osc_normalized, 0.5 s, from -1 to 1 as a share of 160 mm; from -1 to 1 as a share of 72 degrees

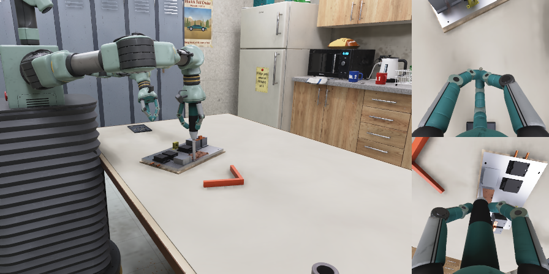R 504 -354 156, 6 0 -100, -5 100 0, 26, tips 0 -23 146, 21 12 146, -15 8 145. L 484 39 107, 0 -52 -86, -89 -39 24, 0, tips 0 4 145, 4 -1 145, -5 -4 146. Base. Camera -9 -1335 421, 48 83 -27, 87 -50 1

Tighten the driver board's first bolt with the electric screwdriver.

[0.007, 0.001, -0.004, 0.000, 0.000, 0.000, 0.84, 0.000, 0.000, 0.000, 0.000, 0.000, 0.000, 0.000, 0.000, 0.000, 0.007, 0.002, -0.002, 0.000, 0.000, 0.000, 0.35, 0.000, 0.000, 0.000, 0.000, 0.000, 0.000, 0.000, 0.000, 0.000, 0.000, 0.000, 0.000]
